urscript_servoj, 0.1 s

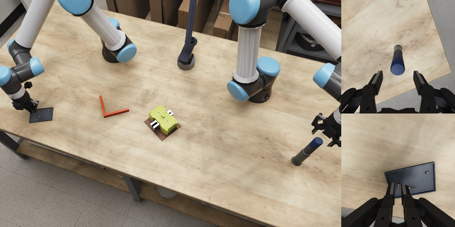R joints -36 22 112 133 90 -50, 578 -628 50, 0 0 -100, -25 97 0, 12. L joints -56 -12 113 100 90 -86, 392 670 266, 0 0 -100, 50 87 0, 62. Camera 1011 281 1221, -47 -18 -86, -34 94 -1
servoj([-0.6218, 0.3758, 1.9483, 2.3237, 1.5754, -0.8717]) # right
rq_move(219) # right
servoj([-0.9741, -0.2151, 1.9676, 1.7470, 1.5687, -1.4990]) # left
rq_move(70) # left

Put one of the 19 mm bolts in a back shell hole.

servoj([-0.6208, 0.3959, 1.9596, 2.3550, 1.5754, -0.8619]) # right
